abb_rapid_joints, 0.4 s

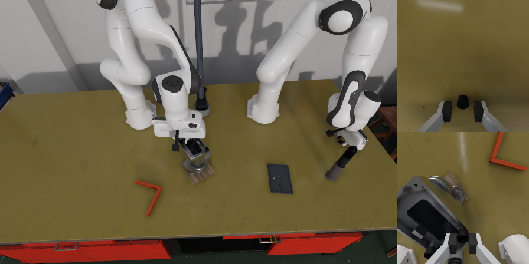R joints -22 -17 61 147 21 43 29, 404 -92 214, 0 0 -100, -12 -99 0, 15. L joints -51 22 -4 151 11 8 32, 288 703 21, 0 0 -100, -99 -11 0, 30. Camera 969 -6 884, -67 -2 -74, 2 100 -4
T_ROB_R: MoveAbsJ [-22.2,-16.5,61.4,147.0,21.4,43.1,29.2], vmax, fine, tool0;
T_ROB_R: g_MoveTo 15.3;
T_ROB_L: MoveAbsJ [-50.5,21.5,-3.6,151.0,10.9,7.6,31.7], vmax, fine, tool0;
T_ROB_L: g_MoveTo 29.8;

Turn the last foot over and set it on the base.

T_ROB_R: MoveAbsJ [-22.3,-16.4,61.5,147.1,21.3,43.0,29.2], vmax, fine, tool0;
T_ROB_R: g_MoveTo 0.0;
T_ROB_L: MoveAbsJ [-50.6,21.7,-3.5,151.0,11.0,7.4,31.7], vmax, fine, tool0;
T_ROB_L: g_MoveTo 0.0;
